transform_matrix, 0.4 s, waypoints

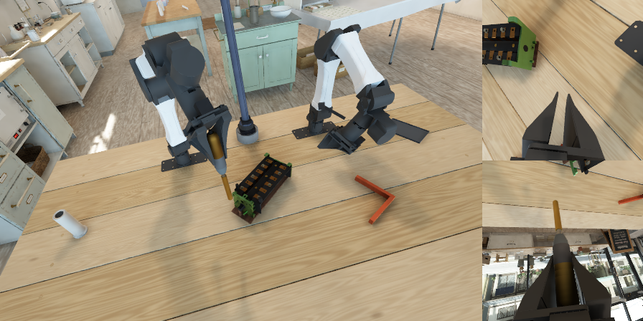R 427 -151 315, 65 27 -71, -39 92 -1, 29. L 253 222 94, -12 -49 -87, -54 76 -36, 16. Camera 820 -148 682, -70 9 -70, 23 97 -11
right matrix: -0.654 -0.388 0.649 0.427 -0.280 0.922 0.268 -0.151 -0.702 -0.007 -0.712 0.315; gripper: 0.029
left matrix: -0.834 -0.539 -0.115 0.253 -0.426 0.763 -0.486 0.222 0.350 -0.356 -0.866 0.094; gripper: 0.016

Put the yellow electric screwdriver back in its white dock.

right matrix: -0.689 -0.175 0.703 0.443 -0.127 0.985 0.121 -0.237 -0.713 -0.006 -0.701 0.330; gripper: 0.025
left matrix: -0.841 -0.531 -0.105 0.253 -0.426 0.769 -0.477 0.224 0.334 -0.356 -0.873 0.095
